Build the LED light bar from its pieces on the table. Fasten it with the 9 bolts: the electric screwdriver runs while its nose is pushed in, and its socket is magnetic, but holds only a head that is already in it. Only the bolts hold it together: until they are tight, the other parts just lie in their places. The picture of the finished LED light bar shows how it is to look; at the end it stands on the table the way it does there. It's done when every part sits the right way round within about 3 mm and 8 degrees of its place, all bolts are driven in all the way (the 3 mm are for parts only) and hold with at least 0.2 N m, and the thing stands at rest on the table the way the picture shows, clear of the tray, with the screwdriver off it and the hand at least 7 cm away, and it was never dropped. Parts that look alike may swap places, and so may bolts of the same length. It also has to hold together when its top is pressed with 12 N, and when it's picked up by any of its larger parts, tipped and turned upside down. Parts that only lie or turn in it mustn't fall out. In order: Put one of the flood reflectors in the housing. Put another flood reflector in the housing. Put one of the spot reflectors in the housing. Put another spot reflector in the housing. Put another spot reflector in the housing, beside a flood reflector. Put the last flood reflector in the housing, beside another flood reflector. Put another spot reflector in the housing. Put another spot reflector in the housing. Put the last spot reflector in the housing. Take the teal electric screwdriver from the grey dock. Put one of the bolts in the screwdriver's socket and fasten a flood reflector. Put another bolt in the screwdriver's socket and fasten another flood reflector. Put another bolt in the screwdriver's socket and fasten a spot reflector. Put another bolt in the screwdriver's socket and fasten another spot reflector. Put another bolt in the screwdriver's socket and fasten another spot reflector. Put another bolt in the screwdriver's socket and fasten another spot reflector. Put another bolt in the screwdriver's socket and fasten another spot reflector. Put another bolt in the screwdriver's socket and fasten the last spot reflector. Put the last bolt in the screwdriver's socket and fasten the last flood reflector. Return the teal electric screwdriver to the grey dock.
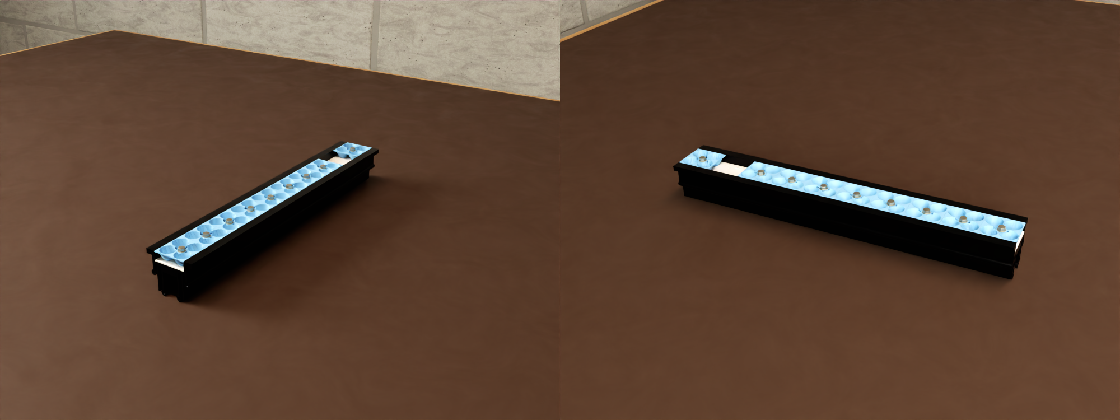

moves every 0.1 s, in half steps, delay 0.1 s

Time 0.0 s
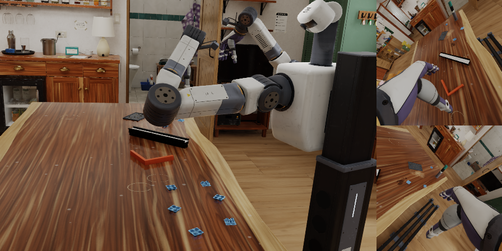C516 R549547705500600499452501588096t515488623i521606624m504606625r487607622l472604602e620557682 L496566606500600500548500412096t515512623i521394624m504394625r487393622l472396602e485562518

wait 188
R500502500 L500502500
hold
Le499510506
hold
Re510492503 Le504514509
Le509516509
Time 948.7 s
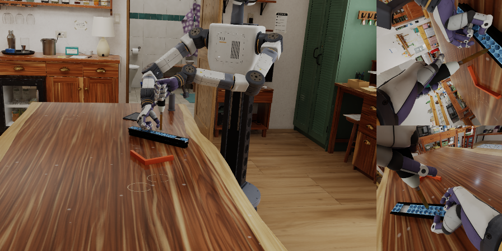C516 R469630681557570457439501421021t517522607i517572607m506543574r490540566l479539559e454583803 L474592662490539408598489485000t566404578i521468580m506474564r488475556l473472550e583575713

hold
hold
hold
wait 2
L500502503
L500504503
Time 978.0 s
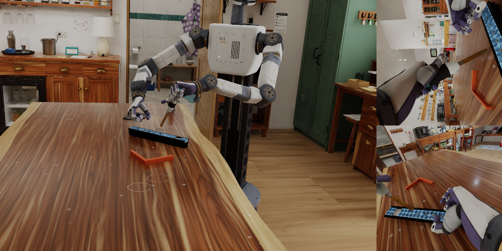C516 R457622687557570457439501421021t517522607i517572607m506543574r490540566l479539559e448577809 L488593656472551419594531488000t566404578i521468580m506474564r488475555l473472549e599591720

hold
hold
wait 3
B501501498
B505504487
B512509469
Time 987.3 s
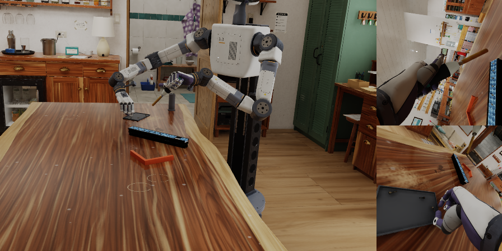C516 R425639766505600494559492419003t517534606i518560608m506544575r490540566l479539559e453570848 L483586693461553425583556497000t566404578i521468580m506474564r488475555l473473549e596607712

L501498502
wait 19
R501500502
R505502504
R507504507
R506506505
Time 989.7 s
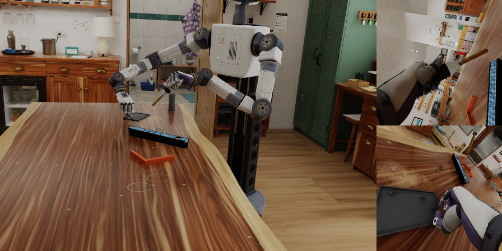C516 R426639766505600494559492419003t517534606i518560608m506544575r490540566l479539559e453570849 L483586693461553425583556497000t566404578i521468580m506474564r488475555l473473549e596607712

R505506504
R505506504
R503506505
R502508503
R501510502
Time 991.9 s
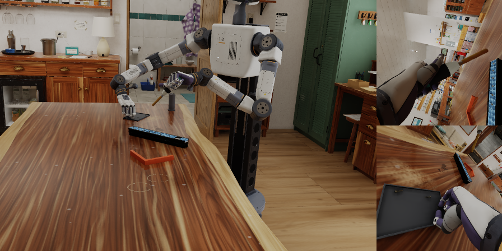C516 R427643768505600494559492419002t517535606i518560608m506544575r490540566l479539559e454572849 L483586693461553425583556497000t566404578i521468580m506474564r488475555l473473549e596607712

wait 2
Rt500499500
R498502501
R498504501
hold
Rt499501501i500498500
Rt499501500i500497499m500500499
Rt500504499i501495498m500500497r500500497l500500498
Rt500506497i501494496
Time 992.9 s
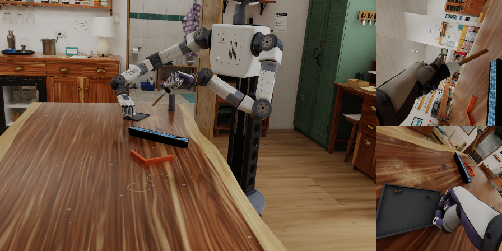C516 R427643768505600494559492419001t518535606i518559608m506544574r490540566l479539559e454572849 L483586693461553425583556497000t566404578i521468580m506474564r488475555l473473549e596607712

R499504498t500504498i501496498m500500497r500500497l501500497
Rt500503499i500497499m500500497r500500497l501501497
Rt500502500i500498500m500500497r500500497
R501502502t500500501i500500501m500500497r500500497l500500498
Rt500501500i500499500m500500497r500501498l500500498
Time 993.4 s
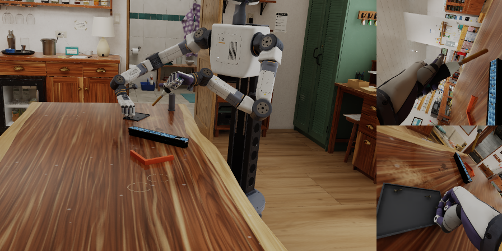C516 R427643767505600494559492419000t518540604i519554606m506544569r490540561l479540555e454572849 L483586693461553425583556497000t566404578i521468580m506474564r488475555l473473549e596607712

Rm500500497
R500504500t500502500i500498500r500501499l500501499
Rt500501500r500501499l500501499
Ri500499500
Rt500500501m500500501l500500501
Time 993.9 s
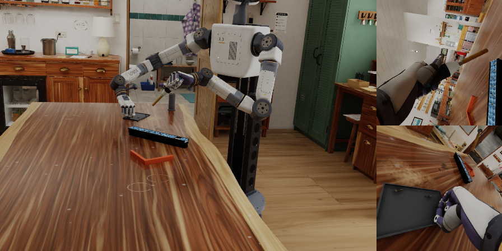C516 R427644768505600494559492419000t518540605i519554607m506544566r490541559l479541553e454572849 L483586693461553425583556497000t566404578i521468580m506474564r488475555l473473549e596607712

Rm500500502r500500502l500499502
Rt500503499i501497498r500500501l500499501
R498504501t500504498i501495497m500500499r500500499l500500499
Rm500500497
Rr500501497l501501498
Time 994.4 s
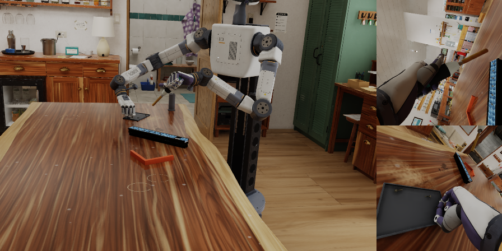C516 R427644768505600494559492419000t518540605i519554607m507544567r490542560l478540554e454572849 L483586693461553425583556497000t566404578i521468580m506474564r488475555l473473549e596607712

Ri501495498m500501498l500501498
Rm500501498
Rr499501499
hold
Re541568488
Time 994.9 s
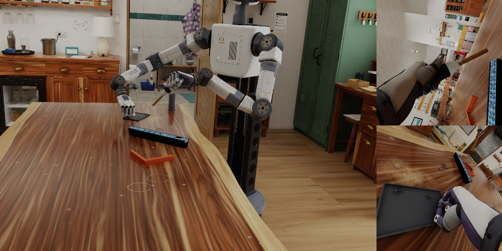C516 R427644768505600494559492419000t518540605i519554607m507545563r490543557l478542551e454572849 L483586693461553425583556497000t566404578i521468580m506474564r488475555l473473549e596607712

Rr500500499
hold
Rt500503499i500496498
Rt501503499
Rt501504499i501495497
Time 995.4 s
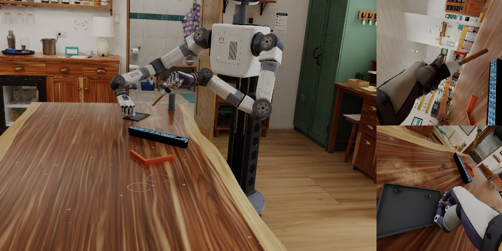C516 R427644767505600493559492419000t518540604i519553607m507545563r490543556l478542551e459580848 L483586693461553425583556497000t566404578i521468580m506474564r488475555l473473549e596607712

hold
hold
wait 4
Rt501503499
hold
hold
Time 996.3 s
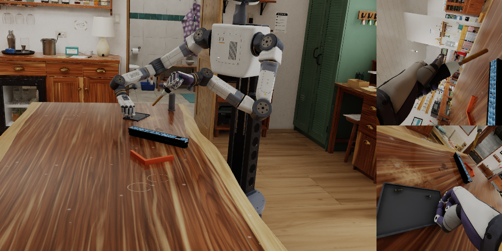C516 R427644767505600494559492419000t518540605i519553607m507545563r490543556l478542551e459580848 L483586693461553425583556497000t566404578i521468580m506474564r488475555l473473549e596607712

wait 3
R501504502
R501500502 L496498501
R503494500 L493498500
R505480497503502498500t500501500i500497498 L492498499
R508462487505508494500t500501500m500500502r500500502l501500501 L493500500
R515438472508518487500r500499502l501499502 L494504502
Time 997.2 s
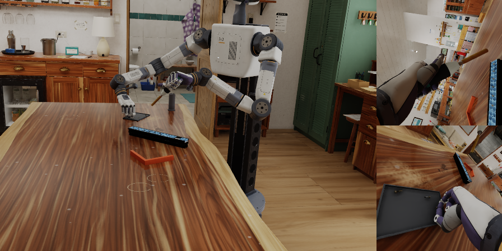C516 R427642767505600495558492419000t518540605i519553607m507545563r490543556l478542551e459580848 L481586692461553425583556497000t566404578i521468580m506474564r488475555l473473549e595607712

R523428459511526477500m500499503r500499503 L495506503
R527436449511532470500t500502500 L495508503
R529456440507534465500m500500502l500500501 L495508503
R531478436505538462500 L495508503
R533490432503540459500m500500501 L493506505
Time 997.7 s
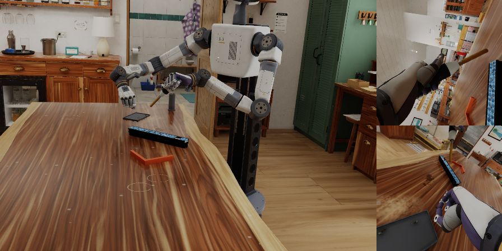C516 R434627757525597499536490407000t518540605i519553607m507544566r490542559l479541553e457578844 L480588693461553425583556497000t566404578i521468580m506474564r488475555l473473549e594607713

R534494434501542457500 L493506505
R532492435501540457500 L493506505
R530490439503540459500 L493506505
R532488438503542459500e513520488 L493506505
R535490438501542457500 L493504505
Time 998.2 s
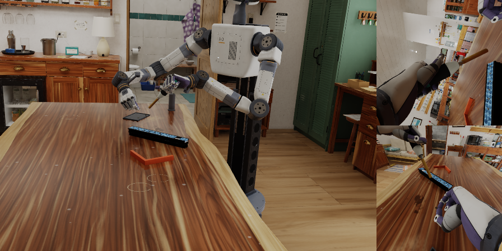C516 R443624739557581487497487401000t518541605i519553607m507544567r490542559l478541554e460585837 L478590694461553425583556497000t566404578i521468580m506474564r488475555l473473549e593608714

R538492439501540457500 L495504503
R538496439501538460500 L497502502
R532498445501534467500 L500504503
R524498461501526474500 L498502504
R514498478501516484500
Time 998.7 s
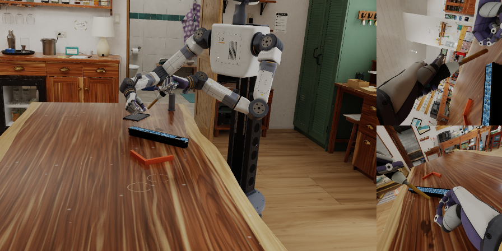C516 R453621723574557466460497408000t518541605i519553607m507544567r490542559l478541554e465591834 L477591694461553425583556497000t566404578i521468580m506474564r488475555l473473549e592608715

R506498491
hold
hold
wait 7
Ri501496498
hold
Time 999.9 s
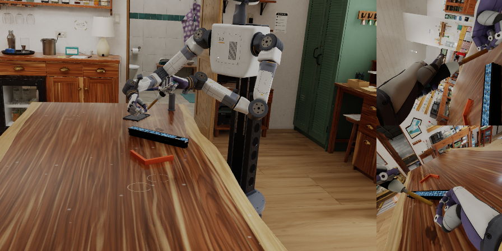C516 R455621720576552461454500411000t518541605i519553607m507544567r490542559l478541554e466592834 L477592695461553425583556497000t566404578i521468580m506474564r488475555l473473549e592608715

hold
hold
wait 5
L500500503
L498502504
L496506505
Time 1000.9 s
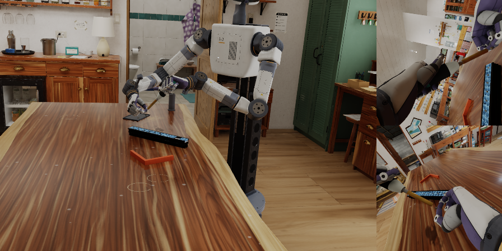C516 R455621720576552461454500411000t518540606i519553607m507544567r490542559l478541554e466592834 L477592695461553425583556497000t566404578i521468580m506474564r488475555l473473549e592608715

R500498500 L493508505
L495508506
L496506505
L498502504
hold
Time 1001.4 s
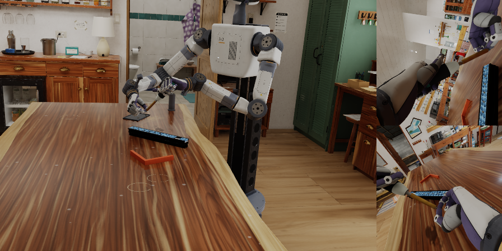C516 R455621720576552461454500411000t518540606i519553607m507544567r490542559l478541554e466592834 L475594696461553425583556497000t566404578i521468580m506474564r488475555l473473549e591609717

L498498501
L497498500
L499500498
L502502499500500500500
L504504499
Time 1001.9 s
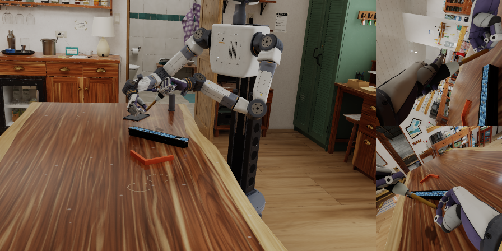C516 R454621720576552461454500411000t518540606i519553607m507544567r490542559l478541554e466592834 L475594696461553425583556497000t566404578i521468580m506474564r488475555l473473549e591609717

L504504502
L503500505500502500500
R500500500503496498500 L500496507498504501500
R499500498507492495500t501502499i500496497 L496494505497506502500
R499500498509488496500t501504499i501495497m500500499 L493494500495508503500
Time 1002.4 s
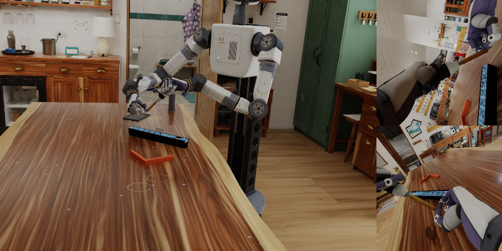C516 R455621720576552462455501411000t518540606i519553607m507544567r490542559l478541554e466592833 L475594697460553425583556495000t566404578i521468580m506474564r488475555l473473549e592609717

R499500498511486495500t501505498i501494496m500501498r500500499l500500499 L492496496492510503500
R499498498513484494500r500501498l500501498 L494496495491510504500
R502498499514484492500m500501498 L497498495490512507500
R502498499514484492500m500500498r500501498 L500500500490512507500
R502500499513482494500 L500500503491512504500
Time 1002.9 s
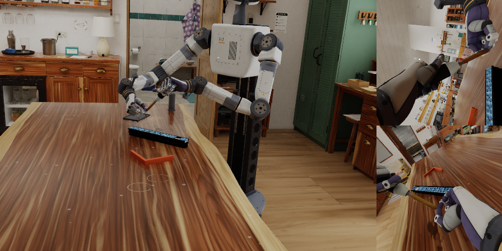C516 R455621720584550479468514406000t518540606i519553607m507545564r490543557l478542552e461588824 L473593696450544426579559482000t566404578i521468580m506474564r488475555l473472549e596608713

R500500500513484494500l500500499 L496498505491510504500
R499500498511486495500 L495498503492510503500
R499500498509488496500r500500499 L494498502494508502500e504494485
hold
R502498499498502501500 L498500501502498499500
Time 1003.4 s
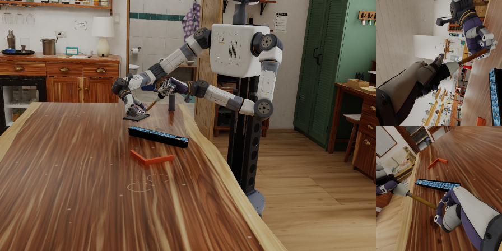C516 R455621721588547494480524405000t518540606i519553607m507545563r490543556l478542551e460585816 L472592697443538427575560472000t566404578i521468580m506474564r488475555l473473549e598607710

R503498500491510504500 L501504502506492498500
R502496503484518509500 L504504502511486495500
R504496502481524511500t502505498 L506504501514482492500
R504496502478528513500e519522568 L506504501516480491500
R504498502477528512500 L507506503517478490500
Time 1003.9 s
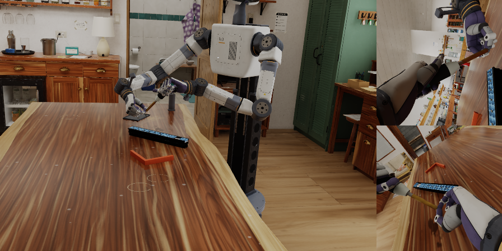C516 R455621720584551481470515406000t517540606i519553607m507545563r490543556l478542551e462588823 L473593696449544426579559481000t566404578i521468580m506474564r488475555l473472549e595608712

R502498503478526511500 L505506504520474490500
R501498502483524510500 L506506505523472488500
R503498500486520508500 L510506503525470487500
R504500499487516506500 L510506503525468487500e451498535
R503500500487514506500 L511506505525468487500e450490519
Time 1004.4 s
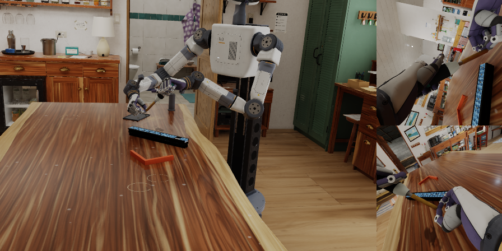C516 R454621720573553456450497414000t517540606i519553607m507545563r490543556l478542551e467593836 L476596696470561426585552509000t566404578i521468580m506474564r488475555l473472549e587609721

R503498500491510504500 L506502505519478492500e462488502
R503500500498502501500 L501500504506494498500
R501500502503494498500 L497496500492510506500
R500500500508490497500 L496492498483522510500
R502500499511488495500 L495490496479526512500
